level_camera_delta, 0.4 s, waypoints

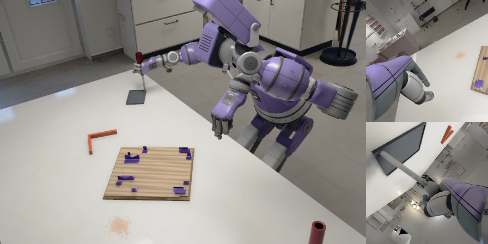R -317 837 1853, -89 1 45, -44 15 -88, 0, tips 35 64 102, 21 42 64, 6 40 64, -10 38 58. L 84 664 947, 0 100 0, 68 0 73, 5, tips 15 -32 124, 15 -62 125, 7 -44 74, -10 -41 66. Base. Camera 983, -3 55 84, 100 6 0

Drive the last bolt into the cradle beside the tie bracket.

R500493500500500499500t500500500i501507494m499506496r500501497 L500500500t500501500m500500500r500500500 B500500500
